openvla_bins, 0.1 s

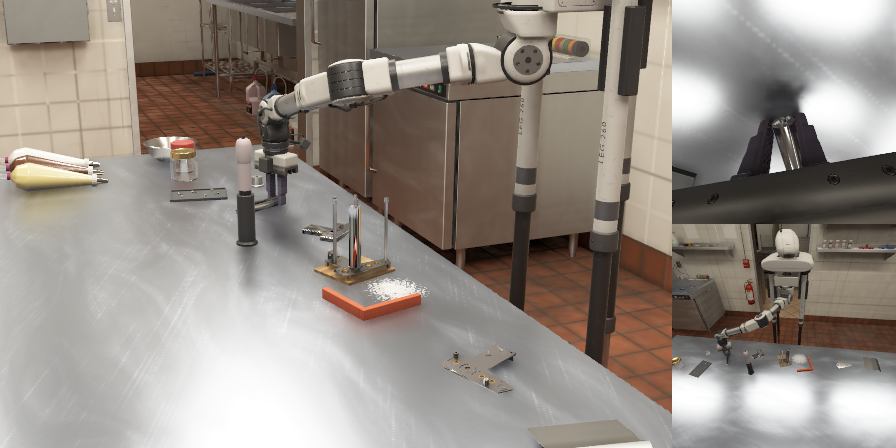R -150 -64 2307, 0 95 30, 73 20 -65, 26. Base. Camera 648, -1 -95 -30

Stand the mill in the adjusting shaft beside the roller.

128 128 128 128 128 128 57 128 128 128
